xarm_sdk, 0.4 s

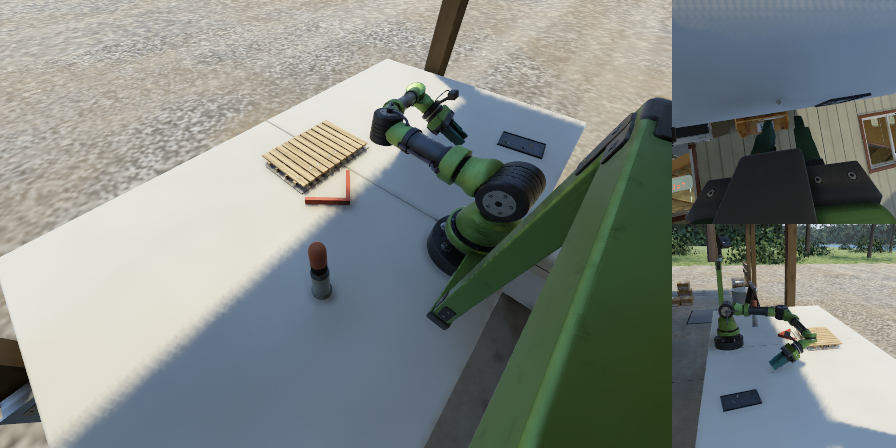R 196 -384 803, -86 -17 -47, 19 -98 -1, 29. Camera 29 445 1297, 40 -44 -80, -74 -67 0
arm.set_servo_cartesian([196.4, -383.6, 803.4, -179.1, 61.7, 12.0])
arm.set_gripper_position(263)

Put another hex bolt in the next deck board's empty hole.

arm.set_servo_cartesian([197.0, -382.4, 789.1, -179.2, 61.7, 12.4])
arm.set_gripper_position(146)
